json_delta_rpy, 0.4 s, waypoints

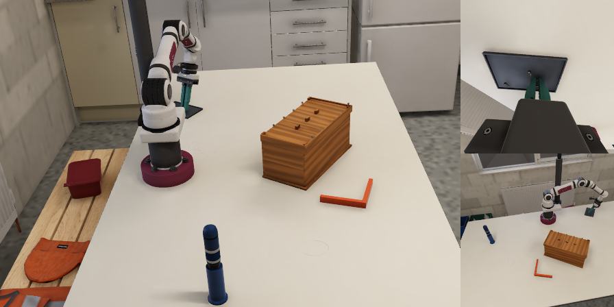R -3 461 20, -19 -28 -94, 82 -57 0, 6. Camera 363 -1603 975, -8 87 -49, 100 5 -8

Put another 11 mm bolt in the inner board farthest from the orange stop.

{"arm": {"position": {"x": 2.6, "y": -0.5, "z": 9.7}, "rotation": {"roll": 0.7, "pitch": -0.7, "yaw": -14.4}, "grip": 0.00}}
